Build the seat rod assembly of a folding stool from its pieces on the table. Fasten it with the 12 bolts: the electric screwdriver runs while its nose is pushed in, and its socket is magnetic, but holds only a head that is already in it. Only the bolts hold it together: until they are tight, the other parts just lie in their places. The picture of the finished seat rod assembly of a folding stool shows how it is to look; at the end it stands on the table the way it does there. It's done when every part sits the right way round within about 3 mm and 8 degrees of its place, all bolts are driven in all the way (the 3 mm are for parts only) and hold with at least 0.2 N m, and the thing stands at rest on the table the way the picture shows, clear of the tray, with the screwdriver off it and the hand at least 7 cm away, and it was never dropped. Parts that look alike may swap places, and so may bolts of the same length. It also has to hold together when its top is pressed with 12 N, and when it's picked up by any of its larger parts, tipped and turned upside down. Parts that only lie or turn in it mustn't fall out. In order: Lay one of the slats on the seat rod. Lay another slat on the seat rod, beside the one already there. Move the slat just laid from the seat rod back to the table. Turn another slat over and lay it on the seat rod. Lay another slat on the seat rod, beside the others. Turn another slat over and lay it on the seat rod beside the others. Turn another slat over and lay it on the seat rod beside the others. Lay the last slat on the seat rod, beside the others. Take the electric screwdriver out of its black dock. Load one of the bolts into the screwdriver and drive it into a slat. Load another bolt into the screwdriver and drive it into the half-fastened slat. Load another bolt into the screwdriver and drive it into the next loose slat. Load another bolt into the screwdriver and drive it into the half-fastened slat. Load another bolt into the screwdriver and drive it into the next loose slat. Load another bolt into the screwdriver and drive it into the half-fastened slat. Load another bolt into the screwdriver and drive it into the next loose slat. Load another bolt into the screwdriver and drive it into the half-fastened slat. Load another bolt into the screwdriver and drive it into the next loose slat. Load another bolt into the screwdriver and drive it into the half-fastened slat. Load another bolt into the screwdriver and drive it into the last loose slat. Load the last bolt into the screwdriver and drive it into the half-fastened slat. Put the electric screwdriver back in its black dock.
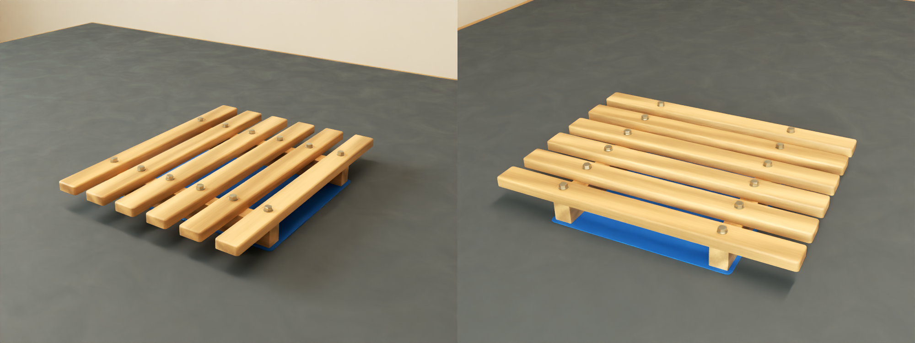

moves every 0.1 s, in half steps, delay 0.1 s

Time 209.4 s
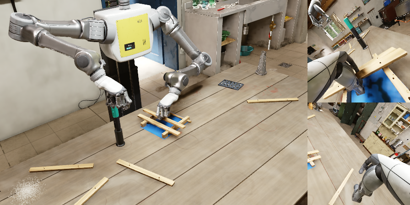C530 R455641490505600504589497454022t515524622i517578623m507547581r489543571e357563540 L500706562487598487566518573009t517467621i518432623m507451568r489453560e565667665

Lt500488496
Lt500488496
Lt500488496
Lt500488496
Lt500488497
Lt500488497
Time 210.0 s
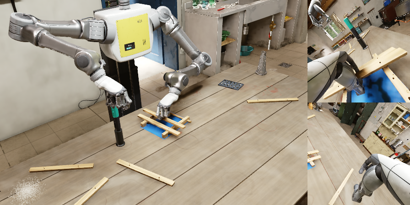C530 R455641490505600504589497454022t515524622i517578623m507547581r489543571e357563540 L500706562487598487566518573009t517467621i518432623m507451568r489453560e565667665

Lt500488496
Lt500488496
Lt500488496
Lt500488496
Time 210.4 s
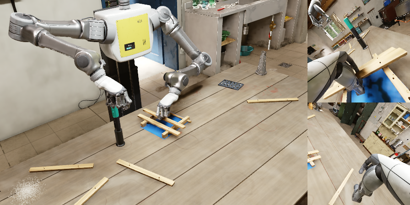C530 R455641490505600504589497454022t515524622i517578623m507547581r489543571e357563540 L500706562487598487566518573009t517467621i518432623m507451568r489453560e565667665

Lt500488496
Lt500488496
Lt500488496
Lt500488497
Lt500488497
Lt500488496
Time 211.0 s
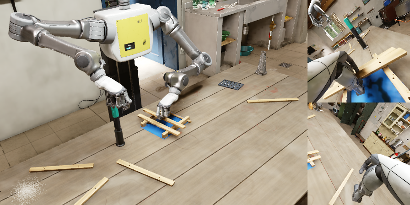C530 R455641490505600504589497454022t515524622i517578623m507547581r489543571e357563540 L500706562487598487566518573009t517467621i518432623m507451568r489453560e565667665

Lt500488496
Lt500488496
Lt500488496
Lt500488496
Lt500488496
Lt500488496
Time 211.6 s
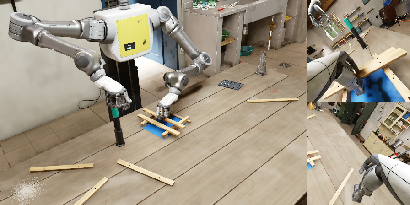C530 R455641490505600504589497454022t515524622i517578623m507547581r489543571e357563540 L500706562487598487566518573009t517467621i518432623m507451568r489453560e565667665

Lt500488497
Lt500488497
Lt500488496
Lt500488496
Lt500488496
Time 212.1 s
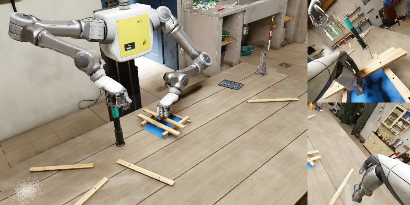C530 R455641490505600504589497454022t515524622i517578623m507547581r489543571e357563540 L500706562487598487566518573009t517467622i518432623m507451568r489453560e565667665

Lt500488496
Lt500488496
Lt500488496
Lt500488496
Lt500488497
Lt500488497
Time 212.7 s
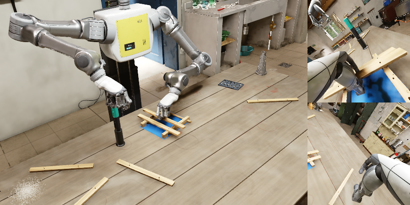C530 R455641490505600504589497454022t515524622i517578623m507547581r489543571e357563540 L500706562487598487566518573009t517467621i518432623m507451568r489453560e565667665

Lt500488496
Lt500488496
Lt500488496
Lt500488496
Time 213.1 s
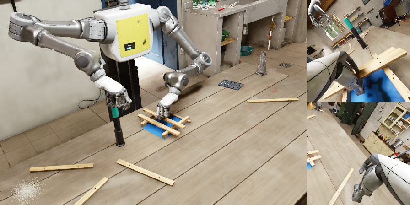C530 R455641490505600504589497454022t515524622i517578623m507547581r489543571e357563540 L500706562487598487566518573009t517467621i518432623m507451568r489453560e565667665

Lt500488496
Lt500488496
Lt500488496
L498502503499500502500t500488497
L500504504497500505500t500488497
L498506506493498507500t500488496
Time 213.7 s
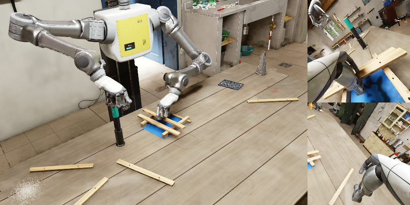C530 R455641490505600504589497454022t515524622i517578623m507547581r489543571e357563540 L500706562486598486566519573009t517467621i518432623m507451568r489453560e565667665

L498506506491498511500t500488496
L498508503492498509500t500488496
L498510503494500506500t500488496
L499508502t500488496
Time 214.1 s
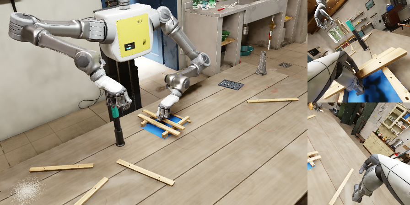C530 R455641490505600504589497454022t515524622i517578623m507547581r489543571e357563540 L499708562481596481563527572009t517467621i518432623m507451568r489453560e564670670

L501506503t500488496
L501504503t500488496
Lt500488497
Lt500488497
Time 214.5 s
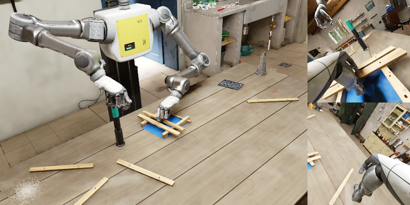C530 R455641490505600504589497454022t515524622i517578623m507547581r489543571e357563540 L499710562480596480563528572009t517467621i518432623m507451568r489453560e564670670

Lt500488496
Lt500488496
Lt500488496
Lt500488496
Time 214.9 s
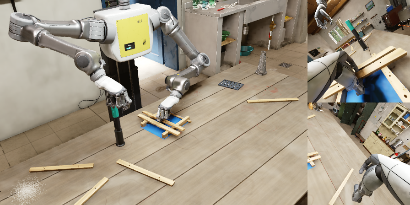C530 R455641490505600504589497454022t515524622i517578623m507547581r489543571e357563540 L499710562480596480563528572009t517467621i518432623m507451568r489453560e564670671

Lt500488496
Lt500488496
Lt500488497
Lt500488497
Lt500488496
Lt500488496
Lt500488496
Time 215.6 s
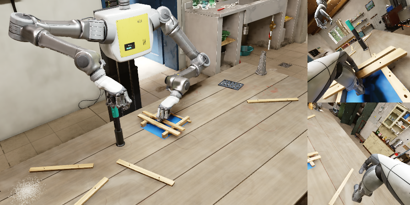C530 R455641490505600504589497454022t515524622i517578623m507547581r489543571e357563540 L499710562480596480563528572009t517467622i518432623m507451568r489453560e564670671

Lt500488496
Lt500488496
Lt500488496
Lt500488496
Lt500488497
Lt500488497
Lt500488496
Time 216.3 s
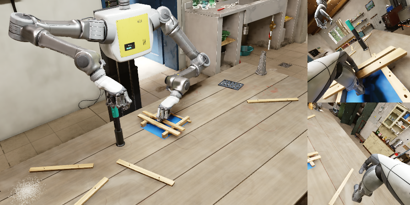C530 R455641490505600504589497454022t515524622i517578623m507547581r489543571e357563540 L499710562480596480563528572009t517467621i518432623m507451568r489453560e564670670

Lt500488496
Lt500488496
Lt500488496
Lt500488496
Lt500488496
Lt500488496
Lt500488497
Lt500488497
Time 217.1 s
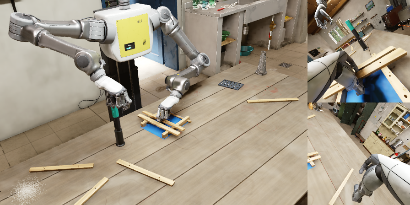C530 R455641490505600504589497454022t515524622i517578623m507547581r489543571e357563540 L499710562480596480563528572009t517467621i518432623m507451568r489453560e564670670

Lt500488496
Lt500488496
Lt500488496
Lt500488496
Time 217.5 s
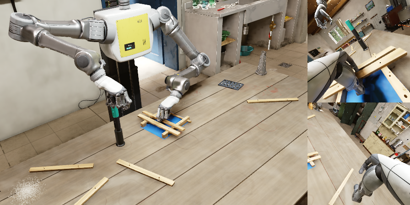C530 R455641490505600504589497454022t515524622i517578623m507547581r489543571e357563540 L499710562480596480563528572009t517467621i518432623m507451568r489453560e564670670

Lt500488496
Lt500488496
Lt500488496
Lt500488497
Lt500488497
Lt500488496
Lt500488496
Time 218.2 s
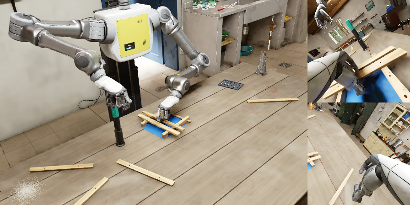C530 R455641490505600504589497454022t515524622i517578623m507547581r489543571e357563540 L499710562480596480563528572009t517467622i518432623m507451568r489453560e564670670

Lt500488496
Lt500488496
Lt500488496
Lt500488496
Lt500488496
Lt500488497
Lt500488497
Lt500488496
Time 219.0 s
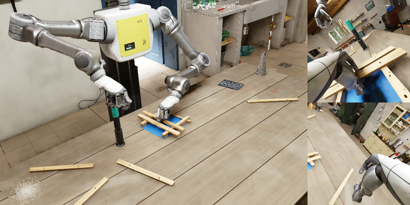C530 R455641490505600504589497454022t515524622i517578623m507547581r489543571e357563540 L499710562480596480563528572009t517467621i518432623m507451568r489453560e564670670

Lt500488496
Lt500488496
Lt500488496
Lt500488496
Lt500488496
Lt500488496
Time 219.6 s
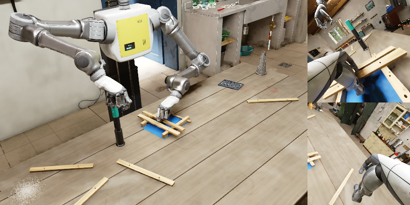C530 R455641490505600504589497454022t515524622i517578623m507547581r489543571e357563540 L499710562480596480563528572009t517467621i518432623m507451568r489453560e564670670

Lt500488497
Lt500488497
Lt500488496
Lt500488496
Lt500488496
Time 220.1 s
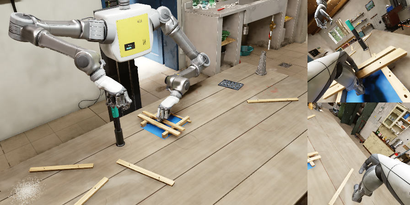C530 R455641490505600504589497454022t515524622i517578623m507547581r489543571e357563540 L499710562480596480563528572009t517467621i518432623m507451568r489453560e564670670

Lt500488496
Lt500488496
Lt500488496
Lt500488496
Lt500488497
Lt500488497
Lt500488496
Lt500488496
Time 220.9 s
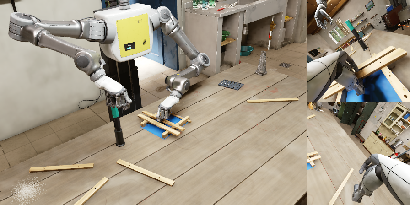C530 R455641490505600504589497454022t515524622i517578623m507547581r489543571e357563540 L499710562480596480563528572009t517467621i518432623m507451568r489453560e564670670

Lt500488496
Lt500488496
Lt500488496
Lt500488496
Lt500488496
Lt500488497
Lt500488497
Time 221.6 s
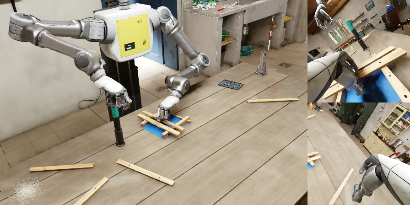C530 R455641490505600504589497454022t515524622i517578623m507547581r489543571e357563540 L499710562480596480563528572009t517467621i518432623m507451568r489453560e564670670

Lt500488496
Lt500488496
Lt500488496
Lt500488496
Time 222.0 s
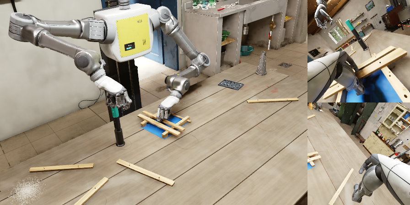C530 R455641490505600504589497454022t515524622i517578623m507547581r489543571e357563540 L499710562480596480563528572009t517467621i518432623m507451568r489453560e564670670

Lt500488496
Lt500488496
Lt500488496
Lt500488497
L501496503t500488497
L502494501t500488496
L502494501501500503500t500488496
Lt500488496
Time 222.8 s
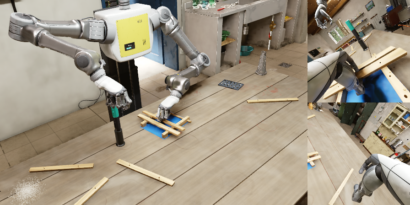C530 R455641490505600504589497454022t515524622i517578623m507547581r489543571e357563540 L499709562480596480563528572009t517467622i518432623m507451568r489453560e564670670

L501498503500500500500t500488496
L501500503t500488496
Lt500488496
L500500504t500488496
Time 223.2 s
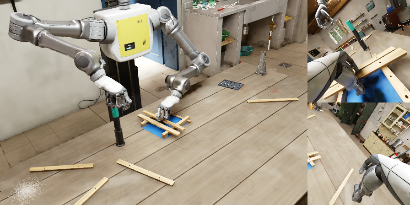C530 R455641490505600504589497454022t515524622i517578623m507547581r489543571e357563540 L499709562479596480563528572009t517467621i518432623m507451568r489453560e564670670

L500500504t500488496
L501500503t500488497
Lt500488497
Lt500488496
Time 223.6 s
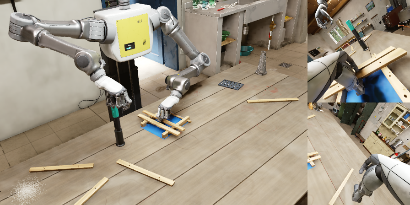C530 R455641490505600504589497454022t515524622i517578623m507547581r489543571e357563540 L499710562479596480563528572009t517467621i518432623m507451568r489453560e564670671

Lt500488496
Lt500488496
Lt500488496
Lt500488496
Lt500488496
Lt500488496
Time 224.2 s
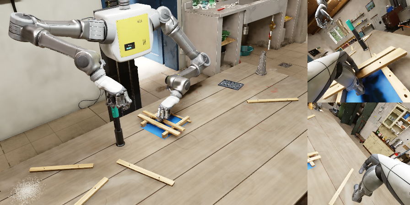C530 R455641490505600504589497454022t515524622i517578623m507547581r489543571e357563540 L499710562479596480563528572009t517467621i518432623m507451568r489453560e564670670

Lt500488497
Lt500488497
Lt500488496
Lt500488496
Lt500488496
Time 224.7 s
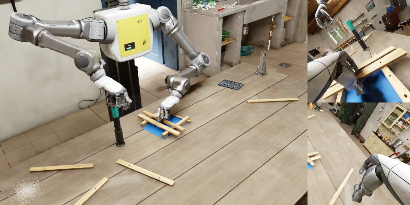C530 R455641490505600504589497454022t515524622i517578623m507547581r489543571e357563540 L499710562479596480563528572009t517467621i518432623m507451568r489453560e564670670

Lt500488496
Lt500488496
Lt500488496
Lt500488496
Lt500488496
Lt500488497
Lt500488497
Lt500488496
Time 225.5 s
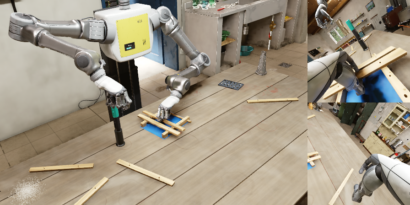C530 R455641490505600504589497454022t515524622i517578623m507547581r489543571e357563540 L499710562479596480563528572009t517467621i518432623m507451568r489453560e564670670

Lt500488496
Lt500488496
Lt500488496
Lt500488496
Lt500488496
Lt500488496
Lt500488496
Lt500488497
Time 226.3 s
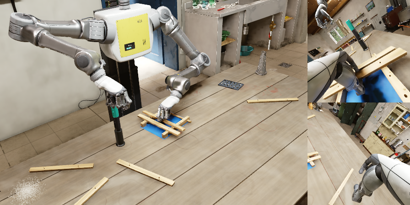C530 R455641490505600504589497454022t515524622i517578623m507547581r489543571e357563540 L499710562479596480563528572009t517467621i518432623m507451568r489453560e564670670

Lt500488497
Lt500488496
Lt500488496
Lt500488496
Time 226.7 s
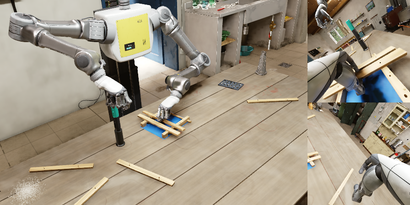C530 R455641490505600504589497454022t515524622i517578623m507547581r489543571e357563540 L499710562479596480563528572009t517467621i518432623m507451568r489453560e564670670

Lt500488496
Lt500488496
Lt500488496
Lt500488496
Lt500488496
Lt500488497
Lt500488497
Lt500488496
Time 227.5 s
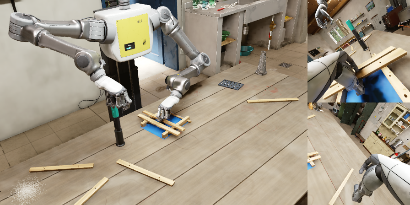C530 R455641490505600504589497454022t515524622i517578623m507547581r489543571e357563540 L499710562479596480563528572009t517467621i518432623m507451568r489453560e564670670

Lt500488496
Lt500488496
Lt500488496
Lt500488496
Lt500488496
Lt500488496
Lt500488496
Lt500488497
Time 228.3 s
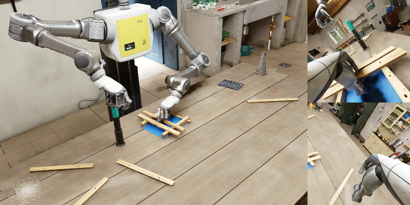C530 R455641490505600504589497454022t515524622i517578623m507547581r489543571e357563540 L499710562479596480563528572009t517467621i518432623m507451568r489453560e564670670

Lt500488497
Lt500488496
Lt500488496
Lt500488496
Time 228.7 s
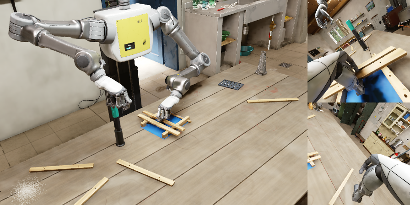C530 R455641490505600504589497454022t515524622i517578623m507547581r489543571e357563540 L499710562479596480563528572009t517467621i518432623m507451568r489453560e564670670

Lt500488496
Lt500488496
Lt500488496
Lt500488496
Lt500488496
Lt500488497
Lt500488497
Lt500488496
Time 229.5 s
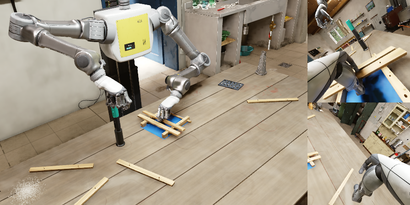C530 R455641490505600504589497454022t515524622i517578623m507547581r489543571e357563540 L499710562479596480563528572009t517467621i518432623m507451568r489453560e564670670

Lt500488496
Lt500488496
Lt500488496
Lt500488496
Lt500488496
Lt500488496
Lt500488496
Lt500488496
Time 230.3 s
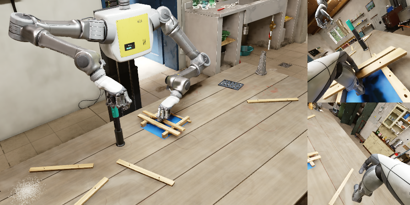C530 R455641490505600504589497454022t515524622i517578623m507547581r489543571e357563540 L499710562479596480563528572009t517467621i518432623m507451568r489453560e564670670

Lt500488497
Lt500488497
Lt500488496
Lt500488496
Lt500488496
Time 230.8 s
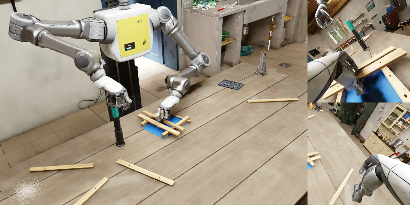C530 R455641490505600504589497454022t515524622i517578623m507547581r489543571e357563540 L499710562479596480563528572009t517467621i518432623m507451568r489453560e564670670

Lt500488496
Lt500488496
Lt500488496
Lt500491498i502509497
Lt500497499i501503499
Lt500501500i500499500
hold
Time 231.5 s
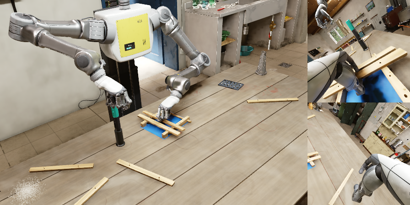C530 R455641490505600504589497454022t515524622i517578623m507547581r489543571e357563540 L499710562479596480563528572010t517467621i519431623m507451568r489453560e564670670

Lt500501500
Li500500499
Lt500501500i500499500
Li500499500
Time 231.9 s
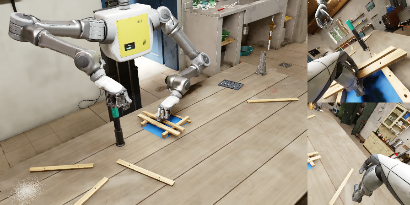C530 R455641490505600504589497454022t515524622i517578623m507547581r489543571e357563540 L499710562479596480563528572013t516469622i518430623m507451568r489453560e564670670

hold
Li500499500m500501503r500501503
L501496503m500501507r500502506
L501494503t500501500i500498500m500502508r500503507
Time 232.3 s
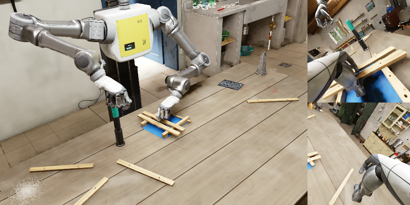C530 R455641490505600504589497454022t515524622i517578623m507547581r489543571e357563540 L499710562479596480563528572014t516470622i518429623m507451568r489453560e564670670

L499492502m500501508r500502507
Lm500500505r500501505
Lm500499504
L501498503r500500502
